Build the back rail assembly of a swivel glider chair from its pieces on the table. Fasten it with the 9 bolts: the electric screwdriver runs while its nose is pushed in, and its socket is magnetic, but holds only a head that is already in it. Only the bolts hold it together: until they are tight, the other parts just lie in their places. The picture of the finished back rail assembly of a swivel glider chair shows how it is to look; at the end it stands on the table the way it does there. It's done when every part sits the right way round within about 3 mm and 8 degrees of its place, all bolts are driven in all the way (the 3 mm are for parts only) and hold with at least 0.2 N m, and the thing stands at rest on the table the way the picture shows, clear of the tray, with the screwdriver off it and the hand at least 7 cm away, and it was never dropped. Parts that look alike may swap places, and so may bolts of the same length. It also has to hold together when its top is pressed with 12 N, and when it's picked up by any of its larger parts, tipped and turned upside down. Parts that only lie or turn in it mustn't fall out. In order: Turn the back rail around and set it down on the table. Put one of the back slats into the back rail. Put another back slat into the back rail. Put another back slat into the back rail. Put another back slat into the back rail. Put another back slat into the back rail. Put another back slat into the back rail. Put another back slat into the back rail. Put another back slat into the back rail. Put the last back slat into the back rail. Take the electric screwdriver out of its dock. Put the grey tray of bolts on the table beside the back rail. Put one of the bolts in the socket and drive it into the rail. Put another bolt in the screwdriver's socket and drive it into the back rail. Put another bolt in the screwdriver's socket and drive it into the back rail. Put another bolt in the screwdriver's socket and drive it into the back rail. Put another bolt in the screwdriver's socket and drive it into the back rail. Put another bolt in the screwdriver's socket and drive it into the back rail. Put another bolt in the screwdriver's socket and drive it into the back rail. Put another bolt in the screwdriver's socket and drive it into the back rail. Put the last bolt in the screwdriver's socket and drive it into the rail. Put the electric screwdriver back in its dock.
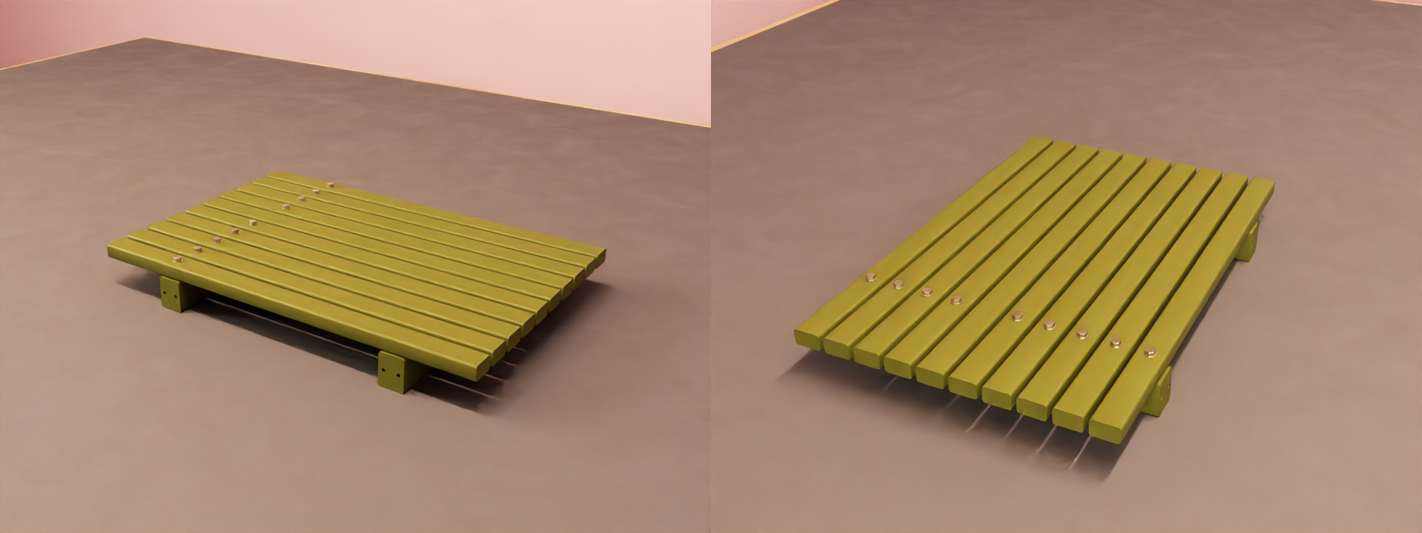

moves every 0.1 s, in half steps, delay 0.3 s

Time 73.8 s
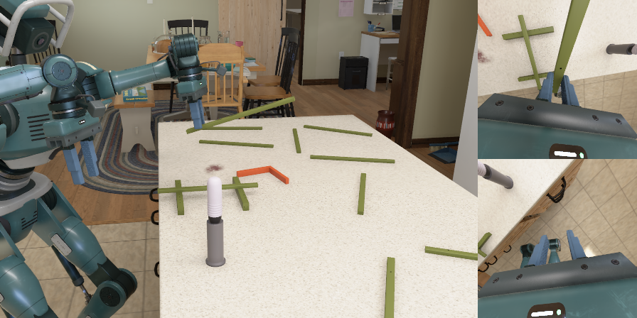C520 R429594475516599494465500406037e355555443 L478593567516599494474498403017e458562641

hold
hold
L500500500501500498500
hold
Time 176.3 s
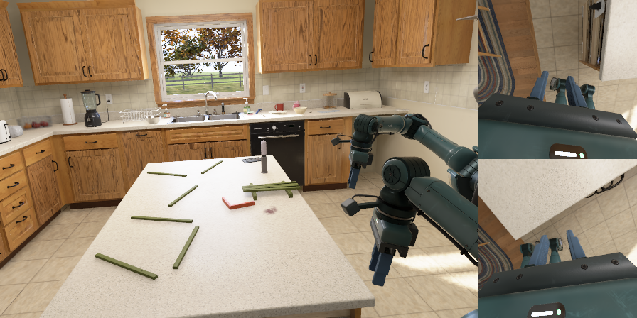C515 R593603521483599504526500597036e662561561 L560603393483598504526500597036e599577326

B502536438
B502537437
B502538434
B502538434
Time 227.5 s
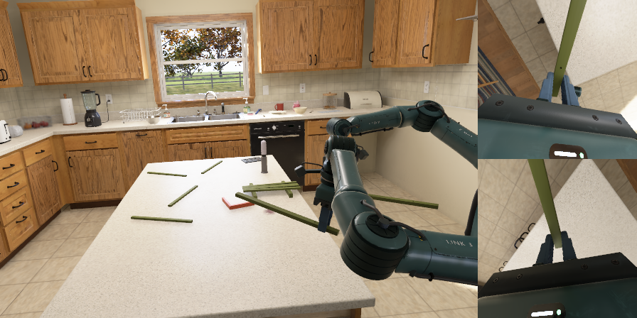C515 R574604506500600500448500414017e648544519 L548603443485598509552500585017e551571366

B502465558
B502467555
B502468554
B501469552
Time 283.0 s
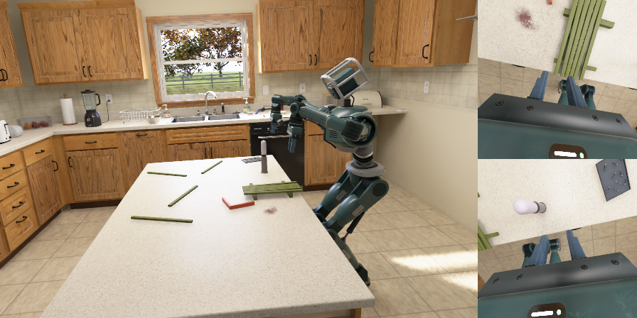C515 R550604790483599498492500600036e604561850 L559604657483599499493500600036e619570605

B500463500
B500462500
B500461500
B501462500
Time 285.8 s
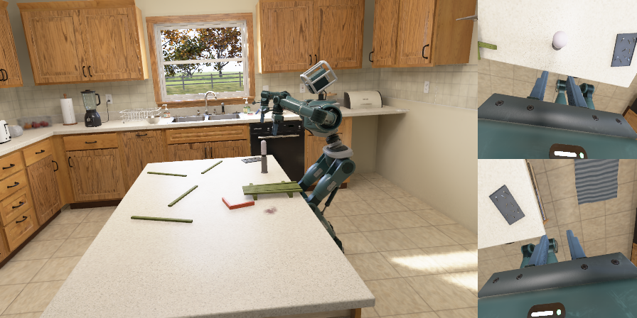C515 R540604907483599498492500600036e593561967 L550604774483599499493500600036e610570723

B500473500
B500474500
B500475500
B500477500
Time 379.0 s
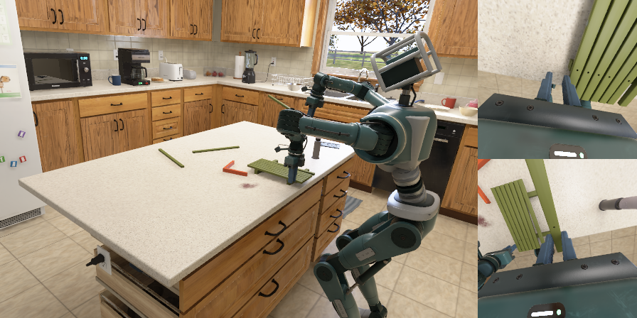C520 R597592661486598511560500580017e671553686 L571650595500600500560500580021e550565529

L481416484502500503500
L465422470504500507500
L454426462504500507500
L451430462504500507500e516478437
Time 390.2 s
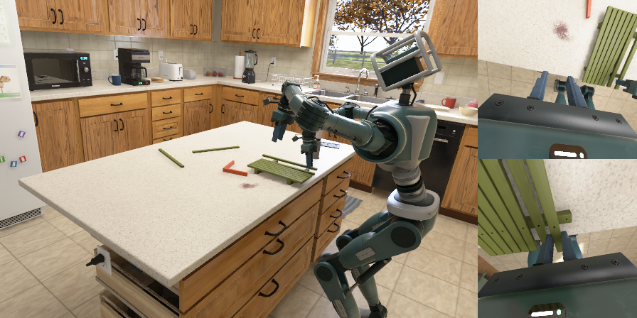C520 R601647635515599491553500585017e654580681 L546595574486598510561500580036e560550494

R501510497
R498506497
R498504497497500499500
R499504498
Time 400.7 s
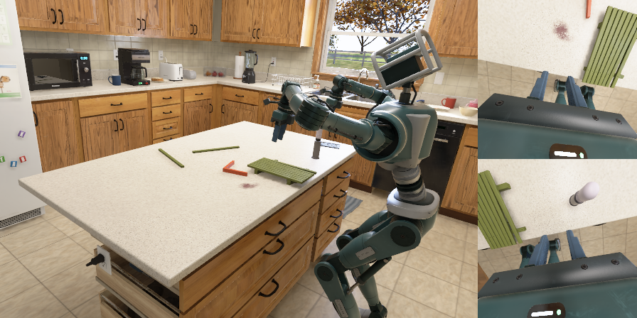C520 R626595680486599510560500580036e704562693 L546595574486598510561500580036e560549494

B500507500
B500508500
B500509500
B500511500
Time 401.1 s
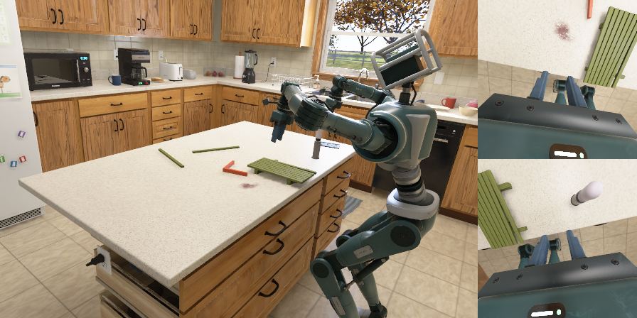C520 R625595679486599510560500580036e703562691 L545595572486598510561500580036e559549492

B500513500
B500515500
B500516500
B500517501
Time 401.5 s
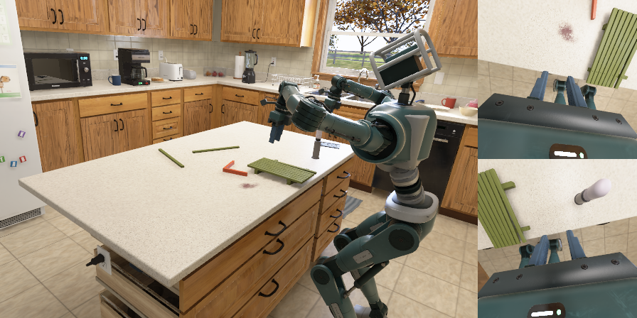C520 R623595675486599510560500580036e700562688 L542595569486598510561500580036e556549489

B500518501
B500520500
B499521500
B499522500
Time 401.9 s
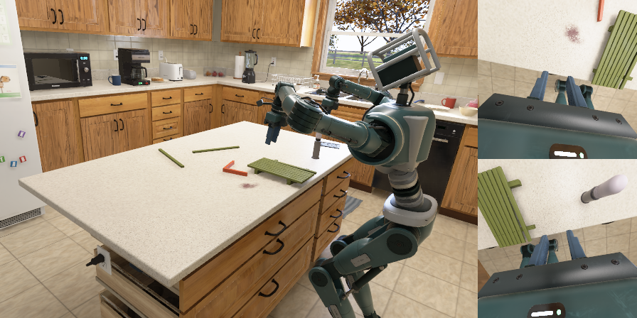C520 R618595669486599510560500580036e696562682 L538595563486598510560500580036e552549483

B500523500
B500525500
B500527501
B500528501
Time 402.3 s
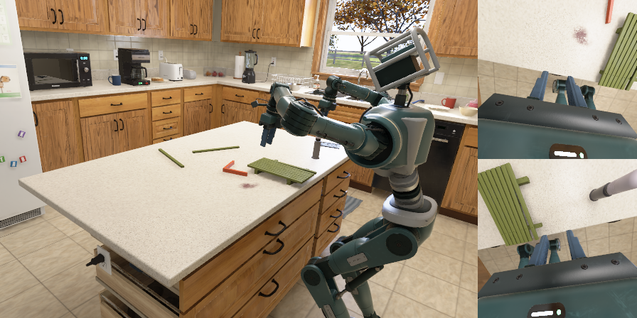C520 R613595661486599510560500580036e691562675 L533595555486598510561500580036e547549476

B500528500
B500529500
B500531500
B500532500
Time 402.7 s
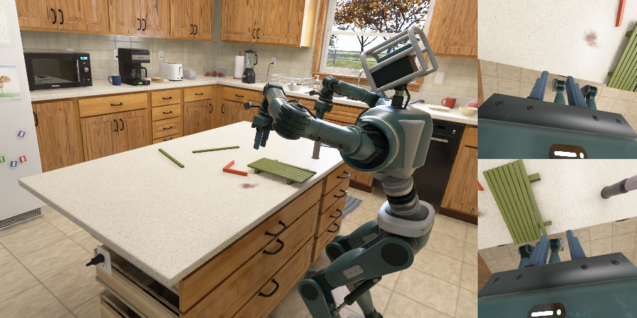C520 R605595652486599510560500580036e683562666 L525595545486598510560500580036e540549466

B499532500
B499533501
B500535501
B500535500
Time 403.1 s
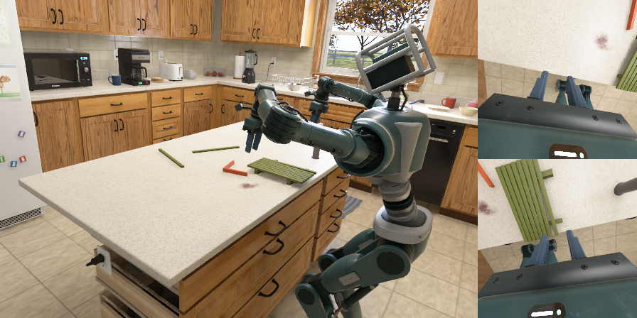C520 R597595641486599510560500580036e675562655 L517595534486598510560500580036e532549455

B500536500
B500536501
B500537501
B500537500
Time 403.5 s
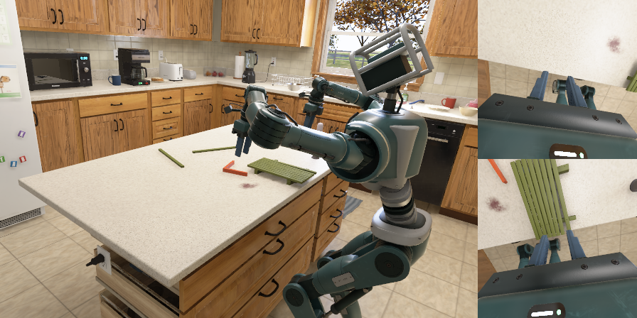C520 R588595628486599510559500580036e666562642 L508595521486598510560500580036e523549443

B500539500
B499539500
B499540501
B500539501
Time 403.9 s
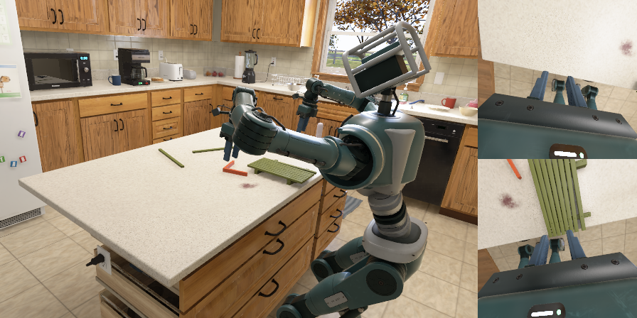C520 R578595615486599510559500580036e656562629 L498595508486598510560500580036e513549429

B500539500
B500540500
B500541500
B500541501
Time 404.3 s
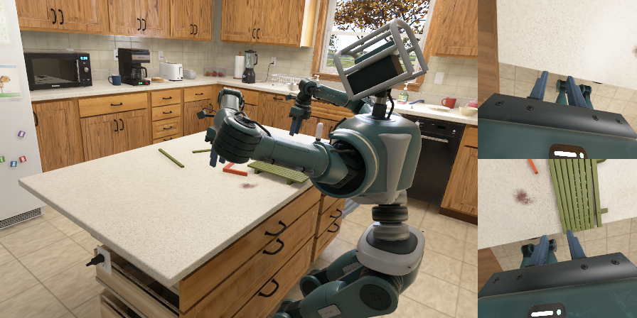C520 R567595601486599510559500581036e646562615 L488595494486598510560500580036e503549415

B499540501
B499540500
B500540500
B500540501
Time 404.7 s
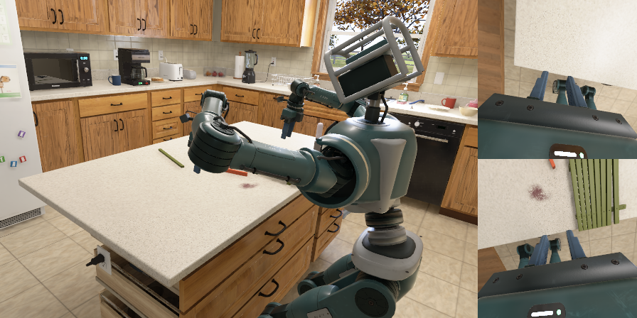C520 R556595586486599510559500581036e635562601 L477595479486598510560500580036e492549400

B500540501
B500539500
B500539500
B499539500
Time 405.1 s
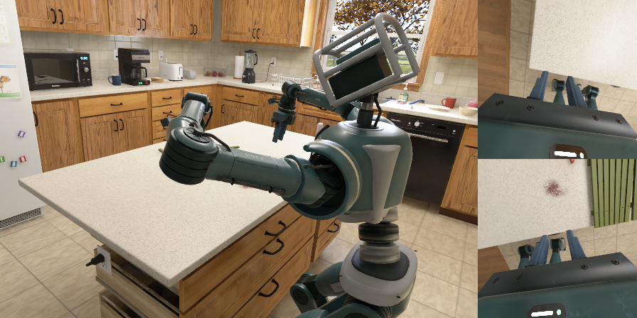C520 R545595571486599510559500581036e624562586 L466595464486598510560500580036e482549386

B499539501
B500538501
B500538500
B500537500
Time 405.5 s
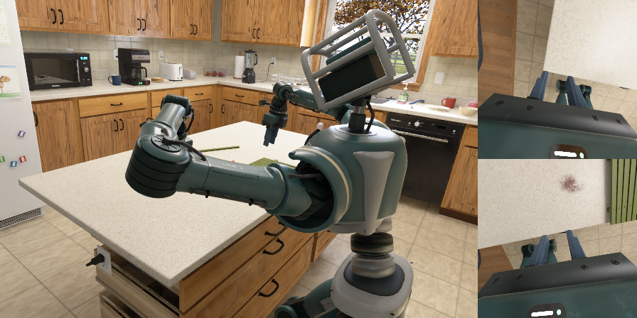C520 R535595557486599510559500581036e614562572 L456595450486598510560500580036e472549371

B500537500
B500536501
B500535501
B500534500
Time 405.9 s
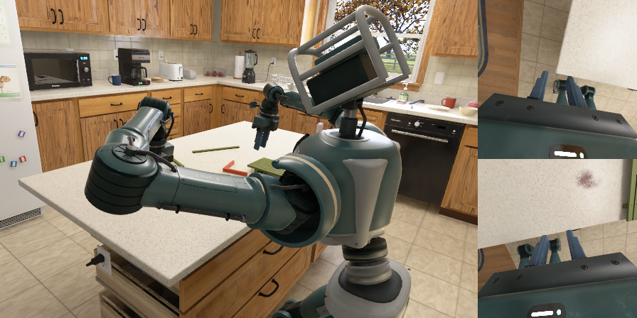C520 R525595544486599510559500581036e604562558 L447595436486598510560500580036e462549358

B499533500
B499532500
B500531500
B500531500
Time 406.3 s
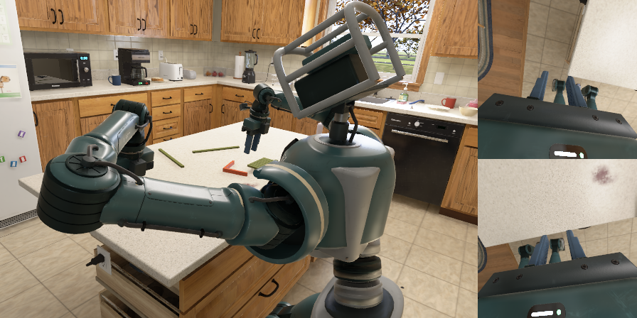C520 R516595531486599510559500581036e594562546 L437595424486598510560500580036e453549345

B500530501
B500529501
B500527500
B500526500
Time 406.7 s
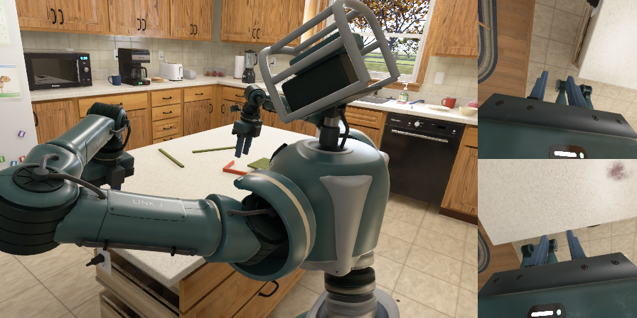C520 R508595520486599510559500581036e586562534 L429595412486598510559500580036e445549333

B500524500
B500523500
B499522500
B499521501
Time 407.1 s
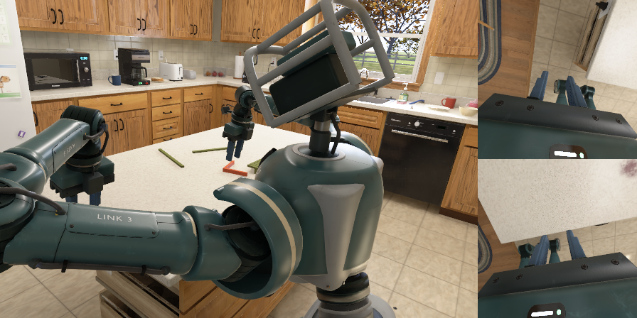C520 R501595510486599510559500581036e579562524 L422595402486598510559500580036e438549323

B500520501
B500518500
B500517500
B500515500
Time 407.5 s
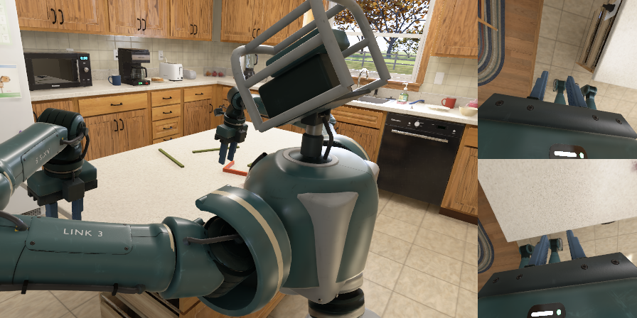C520 R495595502486599510558500581036e573562516 L417595394486598510559500581036e432549315

B500514500
B500512500
B500511500
B500509500
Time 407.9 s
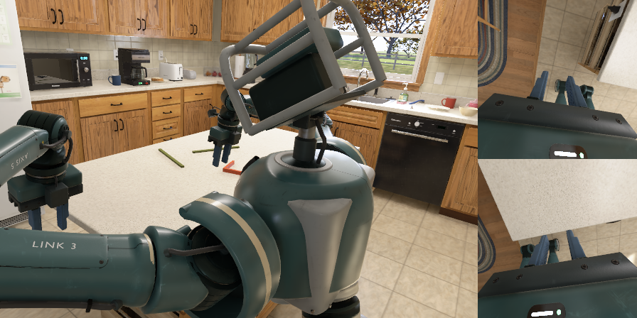C520 R491595496486599510558500581036e568562510 L413595388486598510559500581036e428549309

B500508500
B500507500
B500505500
B500503500
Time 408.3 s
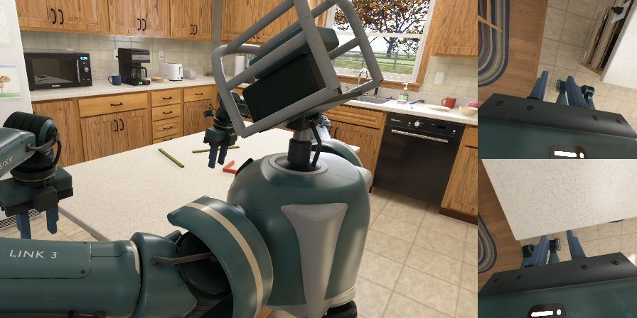C520 R488595492486599510558500581036e566562506 L410595385486598510559500581036e425549305

hold
B500501499
B500502496
B500505492
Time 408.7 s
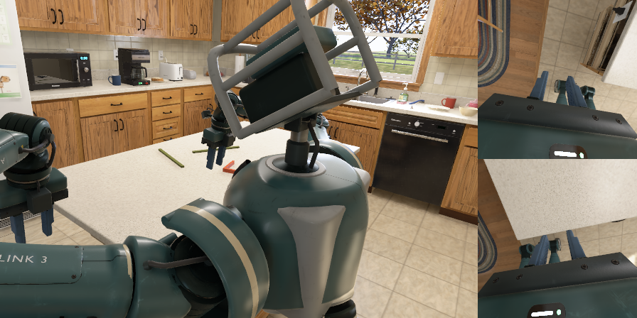C520 R487595491486599510558500581036e564562504 L409595383486598510559500581036e424549303

B500508488
B500511483
B500513478
B500515474
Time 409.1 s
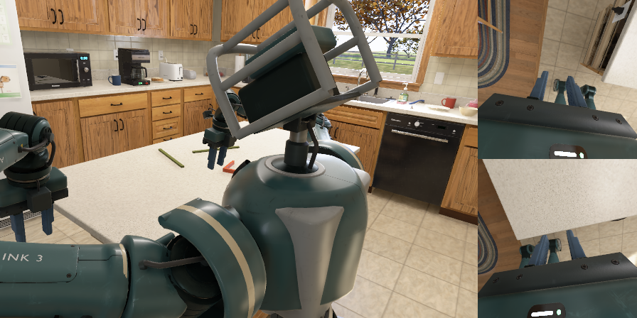C520 R488595490486599510560500580036e565562503 L408595384486598510561500580036e422549303

B501517471
B501520467
B501522462
B501524458
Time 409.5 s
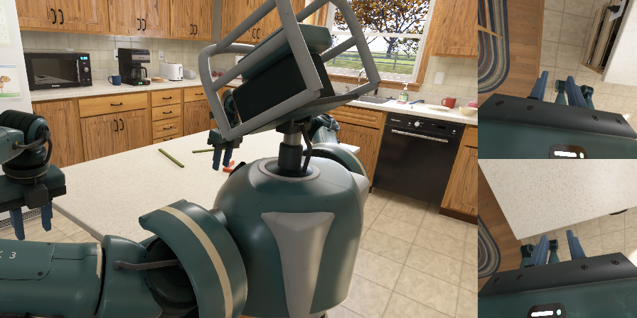C520 R493595489487599511565500576036e570562496 L406595388487598511566500575036e414549306

B501526455
B501528453
B501530450
B501531447
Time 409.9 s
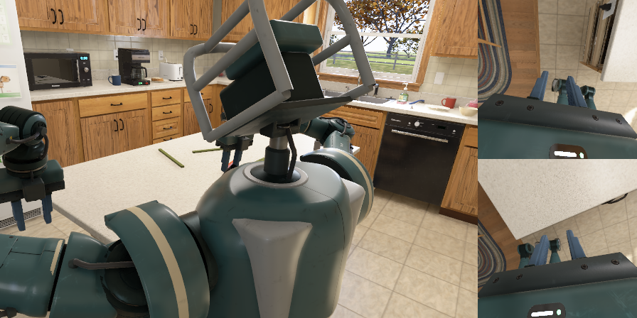C520 R501595485488598513574500567036e578562484 L402595396488598513575500567036e401549313

B502532444
B502534443
B502536440
B502536438
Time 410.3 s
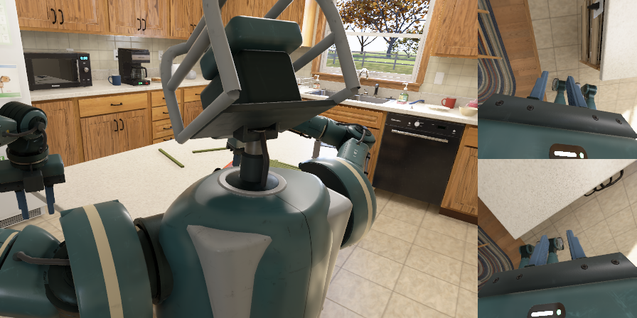C520 R510595478491598514584500555036e586562466 L398595406490598515584500554036e385549324

B502537436
B502537436
B502539434
B503540433
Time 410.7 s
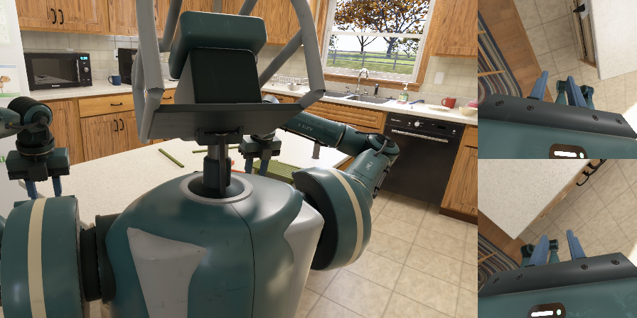C520 R520595469493598516593500538036e592562443 L396595419493598516593500537036e368549341

B503539434
B503539433
B502538434
B502539434
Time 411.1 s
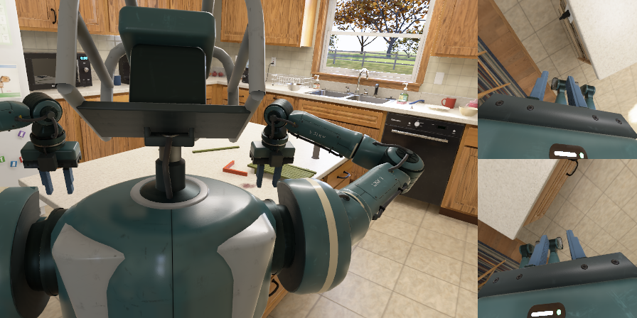C520 R528595457497598517598500518036e593562417 L397595433497598517598500517036e354549362

B502538435
B502537436
B502536438
B502536439
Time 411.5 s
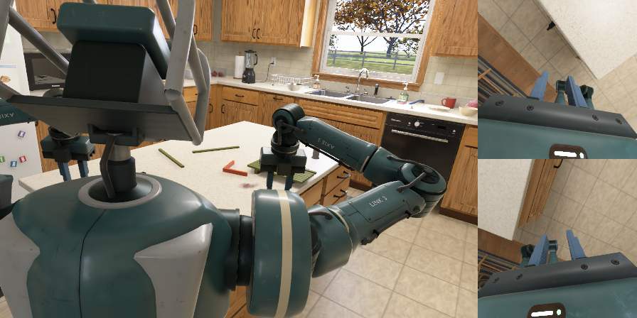C520 R533595444500598517600500498036e589562391 L400595447500598517600500497036e343549387

B502535441
B502534442
B502532445
B501530449
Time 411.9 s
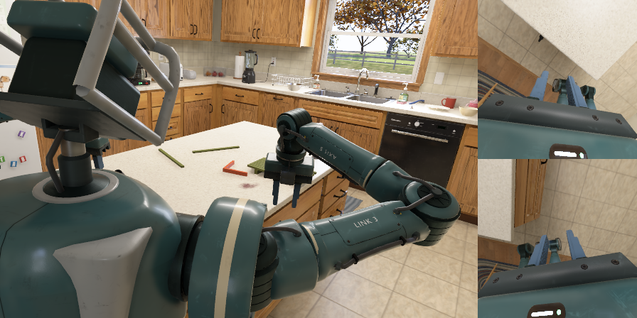C520 R536595430504598517598500479036e581562368 L406595460504598517597500478036e339549411

B501529451
B501527454
B501525458
B501523461
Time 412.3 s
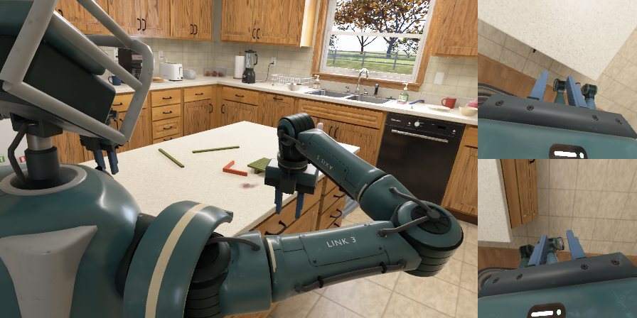C520 R536595419506598516593500463036e569562349 L413595469506598516592500462036e339549433

B501521464
B501518469
B500516473
B500514476
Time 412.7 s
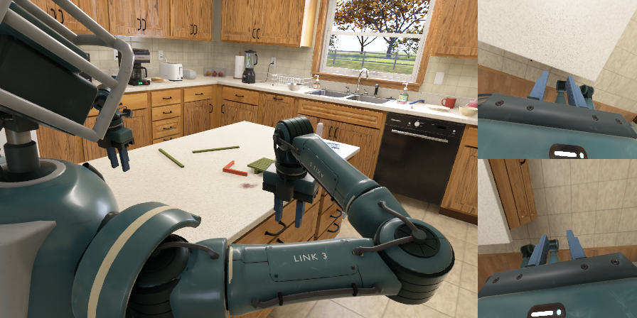C520 R535595410509598515587500451036e558562336 L419595476509598515587500450036e341549450

B500511481
B500509485
B500506489
B500504493
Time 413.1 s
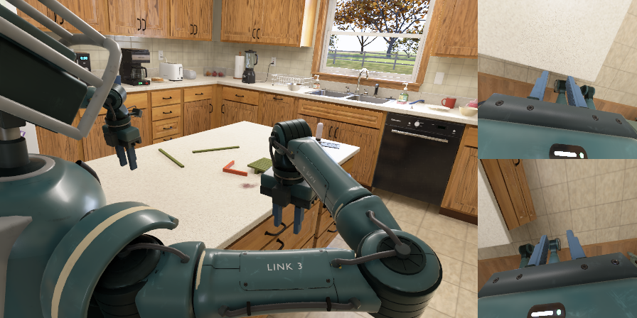C520 R534595404510598514583500444036e550562328 L424595479510598515582500443036e344549461

hold
hold
hold
hold
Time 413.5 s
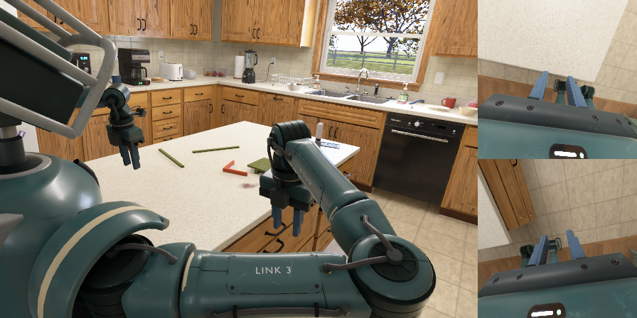C520 R533595402510599514581500442036e547562325 L426595480510598514581500441036e345549466

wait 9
B500501500
B500503500
B500504500
B500505500
B500507500
B500509500
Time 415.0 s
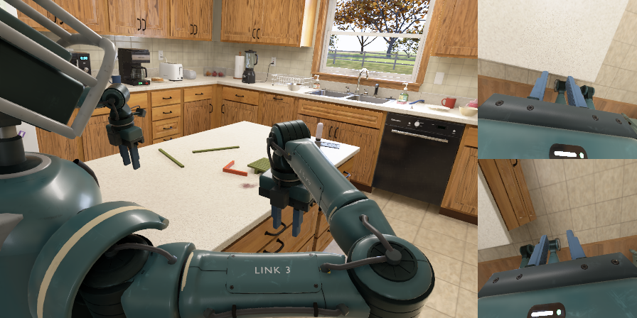C520 R533595402510599514581500442036e546562325 L425595481510598514581500441036e345549466

B500510500
B500511500
B500512500
B501514500
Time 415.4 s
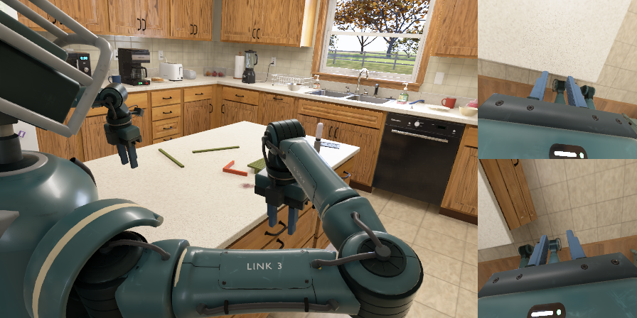C520 R530595404510599514581500442036e544562327 L423595482510598514581500441036e342549468

B501515500
B500516500
B500518500
B500519500
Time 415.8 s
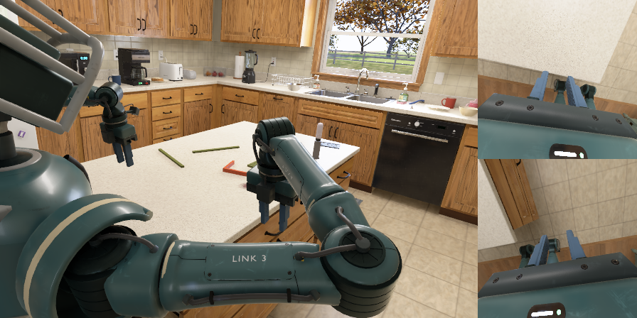C520 R526595407510599514581500442036e540562330 L418595486510598514581500441036e338549471

B500520500
B500522500
B501523500
B501524500
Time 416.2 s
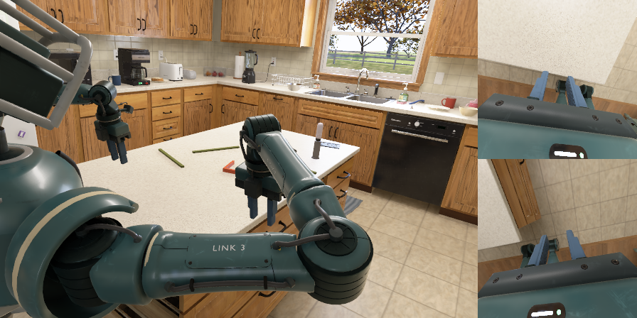C520 R520595412510599514581500442036e533562335 L412595490510598514581500441036e332549476

B500525500
B500526499
B500527499
B501528500
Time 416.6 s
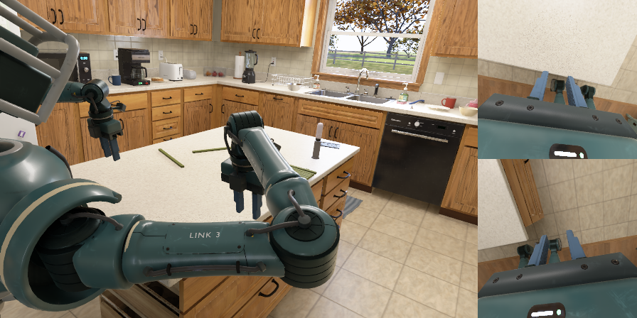C520 R512595418510599514581500442036e525562341 L404595497510598514581500441036e324549482

B501529500
B500530500
B500531500
B500532500
